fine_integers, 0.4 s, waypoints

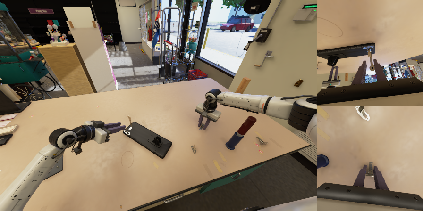R 523 -418 14, 3 -6 -100, 87 49 0, 27. L 578 91 105, 55 -59 -59, 73 68 0, 28. Base. Head -14 40. Camera 153 -21 576, 75 -19 -64, -25 -97 0
52307,-41814,1360,15580,26561,-602,2725,57781,9061,10530,8943,20509,-4596,2762,0,0,0,-2501,6921

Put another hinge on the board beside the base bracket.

52166,-41688,3919,14596,24996,-2009,2724,57784,9059,10530,8943,20511,-4594,2762,3,2,4,-2499,6922
